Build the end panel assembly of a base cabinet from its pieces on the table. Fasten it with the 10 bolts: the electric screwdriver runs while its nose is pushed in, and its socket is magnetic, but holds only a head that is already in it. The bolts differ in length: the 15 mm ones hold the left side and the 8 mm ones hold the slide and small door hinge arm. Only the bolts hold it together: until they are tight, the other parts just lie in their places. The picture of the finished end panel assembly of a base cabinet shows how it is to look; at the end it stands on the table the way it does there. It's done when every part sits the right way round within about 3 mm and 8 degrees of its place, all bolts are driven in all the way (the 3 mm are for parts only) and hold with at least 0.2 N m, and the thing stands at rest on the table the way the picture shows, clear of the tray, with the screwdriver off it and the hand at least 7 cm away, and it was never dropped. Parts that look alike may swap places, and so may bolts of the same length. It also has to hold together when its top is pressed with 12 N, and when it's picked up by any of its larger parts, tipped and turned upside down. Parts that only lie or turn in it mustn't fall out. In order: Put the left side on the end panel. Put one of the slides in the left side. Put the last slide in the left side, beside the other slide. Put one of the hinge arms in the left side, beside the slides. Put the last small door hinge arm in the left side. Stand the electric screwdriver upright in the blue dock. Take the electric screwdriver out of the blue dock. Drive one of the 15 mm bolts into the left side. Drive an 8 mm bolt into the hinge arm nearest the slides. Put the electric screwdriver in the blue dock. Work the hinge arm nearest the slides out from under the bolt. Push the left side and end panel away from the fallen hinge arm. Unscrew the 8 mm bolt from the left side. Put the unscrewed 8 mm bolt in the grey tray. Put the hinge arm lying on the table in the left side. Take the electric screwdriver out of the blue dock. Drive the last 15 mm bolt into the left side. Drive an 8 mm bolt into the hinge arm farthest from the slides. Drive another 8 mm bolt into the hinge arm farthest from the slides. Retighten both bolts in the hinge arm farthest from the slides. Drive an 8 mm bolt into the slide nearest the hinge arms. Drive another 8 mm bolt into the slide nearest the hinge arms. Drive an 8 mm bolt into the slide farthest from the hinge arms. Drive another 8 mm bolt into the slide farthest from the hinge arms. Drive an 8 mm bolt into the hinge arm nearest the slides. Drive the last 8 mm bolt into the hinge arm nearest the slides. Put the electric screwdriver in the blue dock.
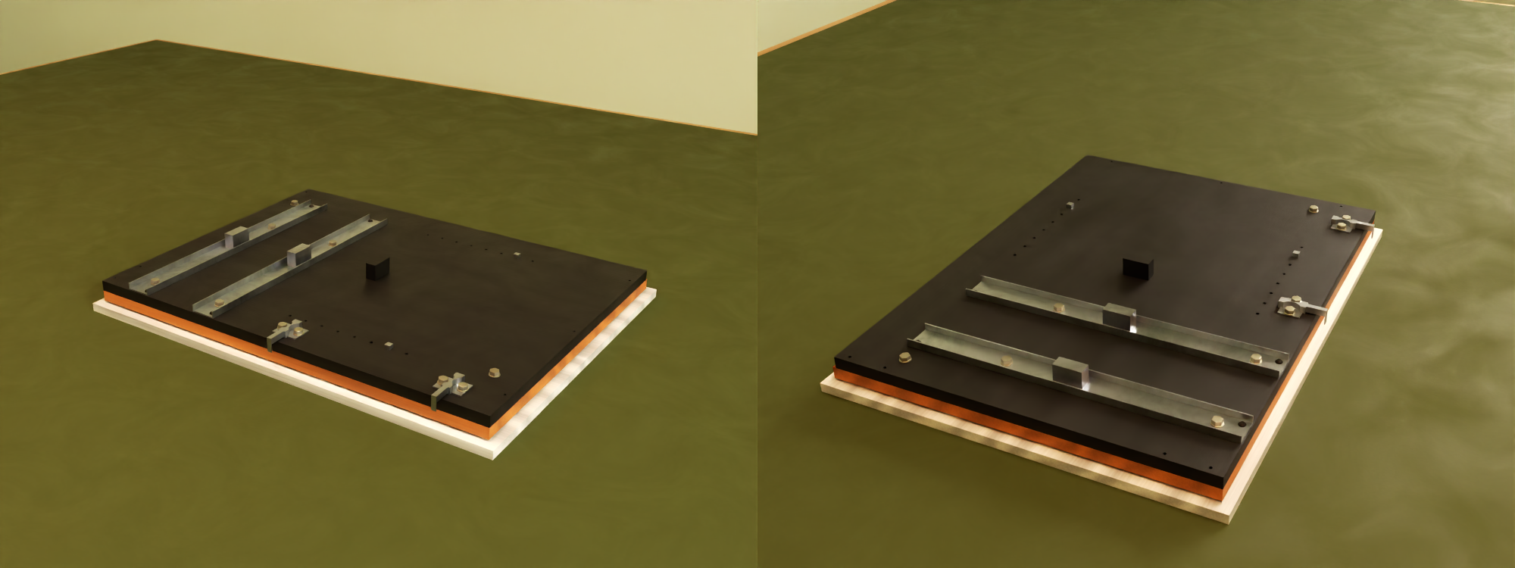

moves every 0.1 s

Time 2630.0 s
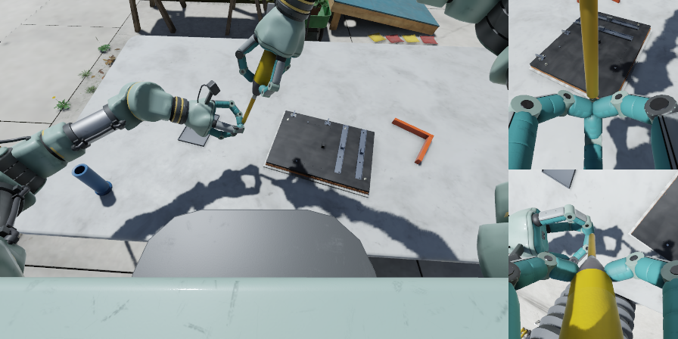C559 R504580354466594491589529464028t500476631i519510632m481510632e584527322 L493610352586549515538458418000t500508633i507496633m493496633e389585298 E500559

R501498499508479501500 L502494499
R501498499514463502500
R500498499518450504500 L501497499
R500498498515459503500
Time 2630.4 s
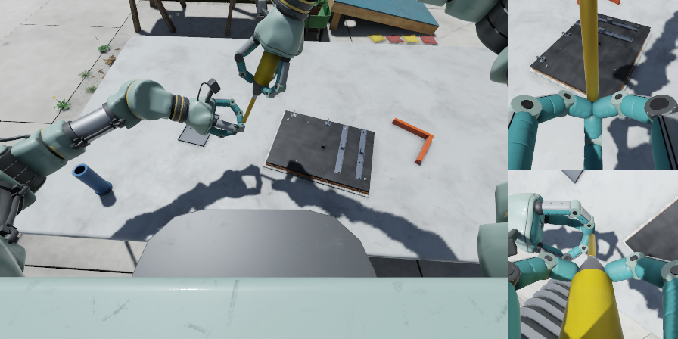C559 R504580354467594492594532495028t500476631i519510632m481510632e583527322 L493609352586549515538458417000t500508633i507496633m493496633e389584298 E500559

R500498498507480502500
R501498498496510499500
R501498498487536497500
R501498498480553496500 L501498499
